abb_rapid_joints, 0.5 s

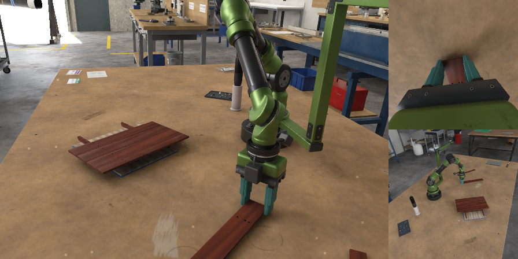R joints -26 42 46 109 -55 55 39, 188 357 19, -1 -1 -100, -65 76 0, 47. Camera 472 911 459, -22 -89 -40, -97 23 2
MoveAbsJ [-26.4,42.3,45.9,108.6,-55.1,55.5,38.9], vmax, fine, tool0;
g_MoveTo 46.9;

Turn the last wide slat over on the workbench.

MoveAbsJ [-22.7,38.8,49.9,92.6,-45.5,89.6,18.9], vmax, fine, tool0;
g_MoveTo 40.9;
